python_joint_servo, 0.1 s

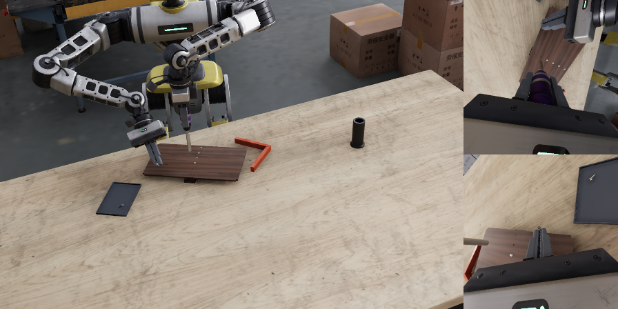R joints 86 42 -117 123 18 -56 -66, 464 -95 62, 68 26 -68, 8 -96 -28, 2. L joints 113 11 -109 81 115 -81 -29, 464 10 210, 0 0 -100, -100 5 0, 33. Torso joints 355. Base. Camera 1942 86 1139, -81 3 -59, 9 99 -7
right.servo_j([1.504, 0.738, -2.049, 2.140, 0.308, -0.980, -1.154])
right.gripper.move(0.002)
left.servo_j([1.972, 0.187, -1.901, 1.415, 2.007, -1.407, -0.500])
left.gripper.move(0.033)
torso.move(0.355)
base.move(0.000, 0.000, 0.000)

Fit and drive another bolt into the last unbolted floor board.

right.servo_j([1.269, 0.774, -1.978, 2.175, -0.184, -0.962, -1.242])
right.gripper.move(0.000)
left.servo_j([1.971, 0.188, -1.903, 1.417, 2.006, -1.404, -0.500])
left.gripper.move(0.015)
torso.move(0.356)
